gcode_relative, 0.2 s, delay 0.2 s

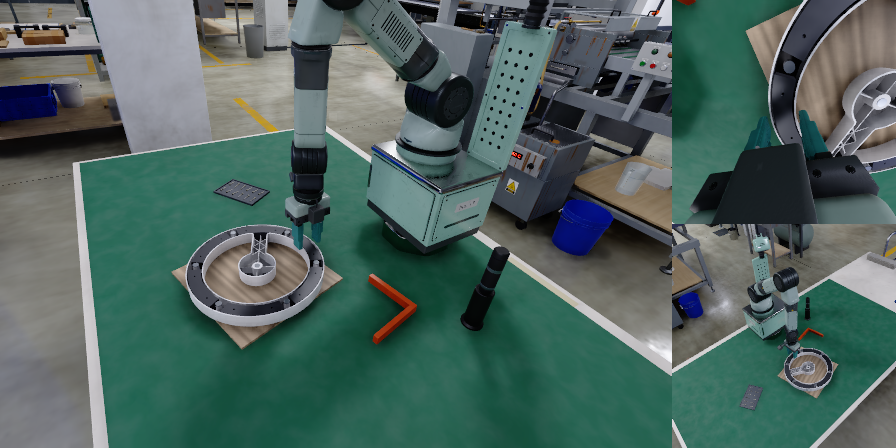R 321 -53 56, 0 0 -100, 100 9 0, 42. Camera 659 572 616, -45 -68 -58, -85 52 6

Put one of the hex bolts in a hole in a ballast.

G91 G1 X8.3 Y-28.0 Z14.6 A-2.1 B0.0 C-4.8 S47.1
